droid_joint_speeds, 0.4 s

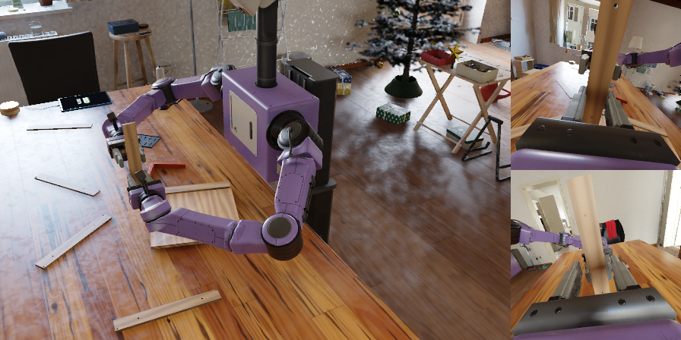R joints 59 57 111 108 150 49 -102, 474 -33 258, 0 100 0, 100 0 0, 54. L joints 52 51 113 106 146 46 -104, 473 9 217, 0 -100 0, -100 0 1, 35. Torso joints 697. Base. Camera 701 1264 987, -37 -77 -52, -90 44 0

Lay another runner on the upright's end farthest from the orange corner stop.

[-0.06, -0.13, 0.07, -0.01, -0.13, -0.08, 0.14, 0.47, 0.00, 0.00, 0.00, 0.00, 0.00, 0.00, -0.01, 0.73, 0.001, 0.000, 0.000, 0.000]
